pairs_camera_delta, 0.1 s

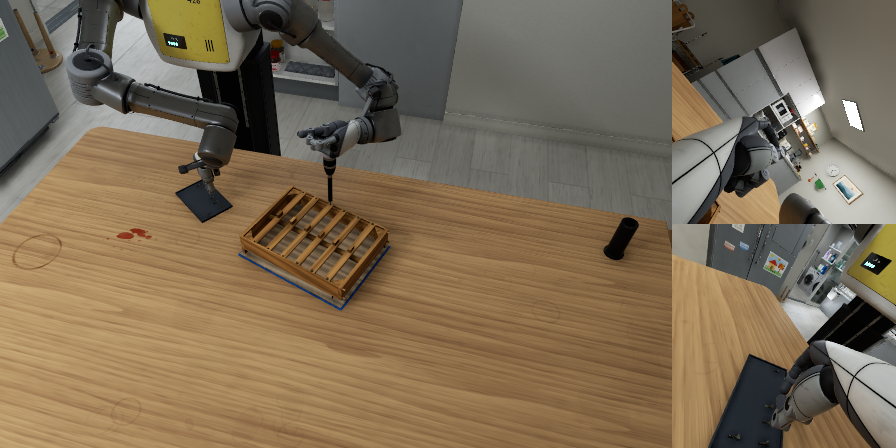R -346 -102 1475, -3 70 71, -44 -65 62, 0, tips 18 41 122, 19 60 124, 7 47 80, -11 44 72. L -84 -214 1232, -99 -15 -8, 3 -66 75, 0, tips 25 -82 121, 25 -85 102, 5 -35 63, -12 -33 58. Base. Camera 1816, -1 -68 -73

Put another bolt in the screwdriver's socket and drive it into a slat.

R: position x=+0 y=+0 z=+0 thumb thumb_x=+0 thumb_y=+0 thumb_z=+0 index index_x=-1 index_y=-1 index_z=+0 middle middle_x=+0 middle_y=+0 middle_z=-1 ring ring_x=+0 ring_y=+0 ring_z=-1 | L: position x=+0 y=+1 z=+1 rotation rx=-0.1 ry=+0.2 rz=-0.2 thumb thumb_x=+3 thumb_y=-13 thumb_z=-11 index index_x=+0 index_y=+7 index_z=-1 middle middle_x=+0 middle_y=-4 middle_z=-3 ring ring_x=+0 ring_y=-2 ring_z=-3 | base forward=+0 left=+0 turn_left=+0.0
